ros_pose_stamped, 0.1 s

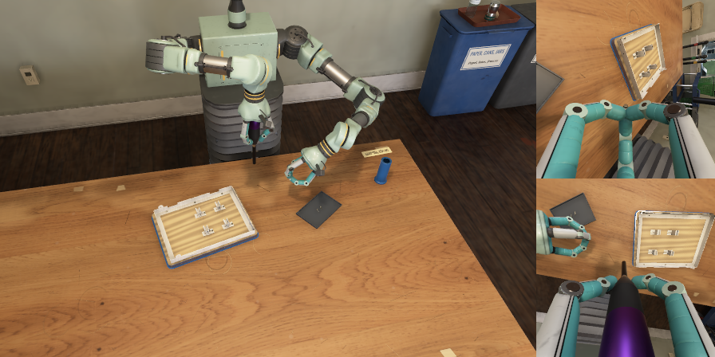R 505 -25 312, 1 -3 -100, -27 -96 2, 24, tips 0 -22 145, 17 8 144, -17 8 144. L 535 88 135, 6 -77 -64, 31 -59 74, 0, tips 0 8 131, 7 -4 131, -6 -4 131. Base. Camera 1464 -190 1165, -67 15 -73, 20 98 2
right_pose: {position: {x: 0.5052, y: -0.0252, z: 0.3124}, orientation: {x: 0.990, y: -0.138, z: 0.008, w: 0.013}}
right_gripper: {position: 0.0236}
right_thumb: {thumb_x: 0.0000, thumb_y: -0.0218, thumb_z: 0.1445}
right_index: {index_x: 0.0167, index_y: 0.0083, index_z: 0.1444}
right_middle: {middle_x: -0.0171, middle_y: 0.0084, middle_z: 0.1444}
left_pose: {position: {x: 0.5346, y: 0.0885, z: 0.1347}, orientation: {x: 0.892, y: 0.154, z: -0.037, w: 0.424}}
left_gripper: {position: 0.0000}
left_thumb: {thumb_x: 0.0000, thumb_y: 0.0080, thumb_z: 0.1311}
left_index: {index_x: 0.0073, index_y: -0.0043, index_z: 0.1312}
left_middle: {middle_x: -0.0064, middle_y: -0.0038, middle_z: 0.1308}
base: {forward: 0.0000, left: 0.0000, turn_left: 0.000}

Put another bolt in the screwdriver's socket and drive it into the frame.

right_pose: {position: {x: 0.4990, y: 0.0069, z: 0.3115}, orientation: {x: 0.990, y: -0.141, z: 0.009, w: 0.013}}
right_gripper: {position: 0.0090}
right_thumb: {thumb_x: 0.0020, thumb_y: 0.0032, thumb_z: 0.1296}
right_index: {index_x: -0.0144, index_y: -0.0126, index_z: 0.1164}
right_middle: {middle_x: 0.0058, middle_y: -0.0047, middle_z: 0.1294}
left_pose: {position: {x: 0.5271, y: 0.0668, z: 0.1400}, orientation: {x: 0.862, y: -0.006, z: 0.056, w: 0.503}}
left_thumb: {thumb_x: 0.0000, thumb_y: 0.0065, thumb_z: 0.1304}
left_index: {index_x: 0.0044, index_y: -0.0022, index_z: 0.1291}
left_middle: {middle_x: -0.0048, middle_y: -0.0027, middle_z: 0.1299}
base: {forward: 0.0000, left: -0.0001, turn_left: 0.000}
